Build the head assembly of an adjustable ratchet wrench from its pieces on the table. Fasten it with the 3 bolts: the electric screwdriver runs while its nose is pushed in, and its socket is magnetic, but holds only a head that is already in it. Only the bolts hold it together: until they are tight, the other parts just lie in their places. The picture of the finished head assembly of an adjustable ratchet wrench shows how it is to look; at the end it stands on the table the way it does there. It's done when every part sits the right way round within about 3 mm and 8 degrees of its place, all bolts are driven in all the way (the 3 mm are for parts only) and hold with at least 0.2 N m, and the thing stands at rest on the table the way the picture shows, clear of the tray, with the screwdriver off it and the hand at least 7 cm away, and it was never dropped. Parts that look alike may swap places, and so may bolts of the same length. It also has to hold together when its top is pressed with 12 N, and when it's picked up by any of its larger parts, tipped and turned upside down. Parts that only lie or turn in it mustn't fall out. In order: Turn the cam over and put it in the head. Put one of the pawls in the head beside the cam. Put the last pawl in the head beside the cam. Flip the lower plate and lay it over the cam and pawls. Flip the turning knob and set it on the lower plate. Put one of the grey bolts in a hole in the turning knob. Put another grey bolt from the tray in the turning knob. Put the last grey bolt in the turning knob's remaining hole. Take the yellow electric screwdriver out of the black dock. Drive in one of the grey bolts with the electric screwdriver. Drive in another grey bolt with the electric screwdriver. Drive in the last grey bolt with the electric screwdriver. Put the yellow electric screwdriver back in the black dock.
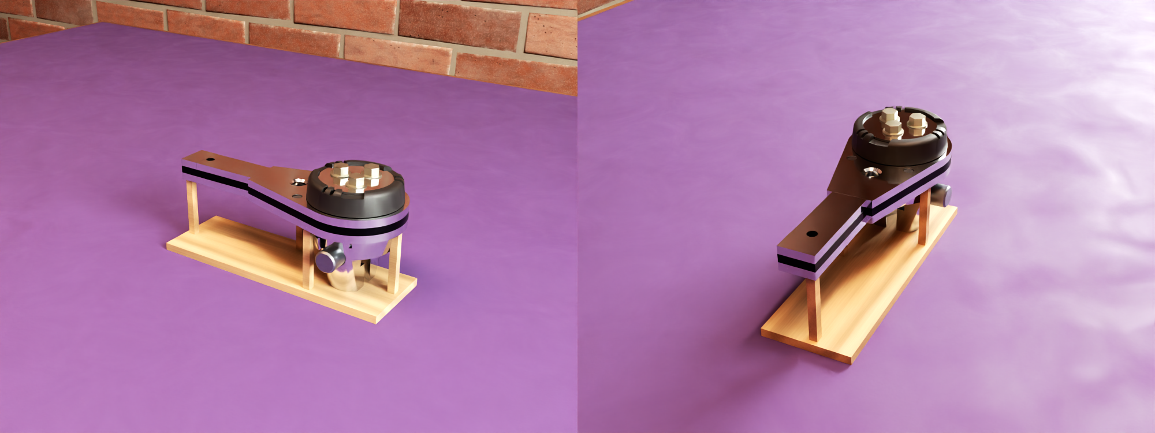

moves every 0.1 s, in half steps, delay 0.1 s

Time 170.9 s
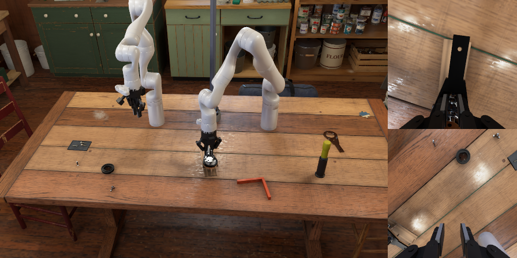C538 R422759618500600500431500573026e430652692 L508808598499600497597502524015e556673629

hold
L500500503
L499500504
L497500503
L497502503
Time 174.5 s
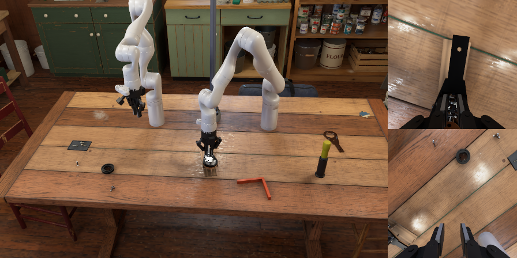C538 R422759618500600500431500573026e430652692 L508808598499600497597502524015e555673629

L500502497
L503502497
L503502500
L504502501
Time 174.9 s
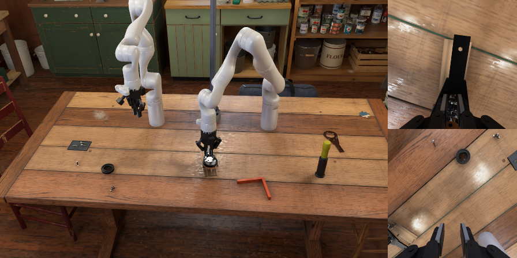C538 R422759618500600500431500573026e430652692 L508808598499600497597502524015e556673629

L503502503
L500502503
L499502501
L499502499
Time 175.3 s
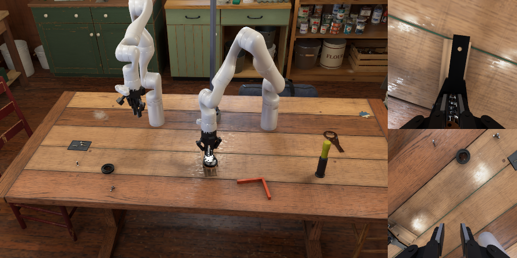C538 R422759618500600500431500573026e430652692 L508808598499600497597502524015e556673629

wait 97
L500500500
hold
L500500500500500500514
L500500500500500500505
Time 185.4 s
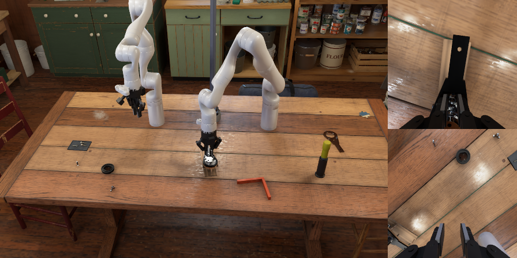C538 R422759618500600500431500573026e430652692 L508808598499600497597502524015e556673629

hold
hold
hold
hold
